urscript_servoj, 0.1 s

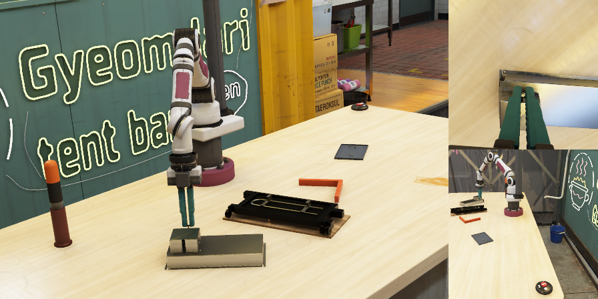R joints 47 46 86 -12 48 -13, 340 -358 71, 9 -8 -99, 73 69 1, 6. Camera 1545 -1274 748, -72 63 -31, 67 74 -7
servoj([0.8148, 0.8002, 1.5020, -0.2079, 0.8338, -0.2268])
rq_move(235)

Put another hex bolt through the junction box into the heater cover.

servoj([0.8200, 0.8289, 1.4875, -0.2088, 0.8142, -0.2295])
rq_move(243)
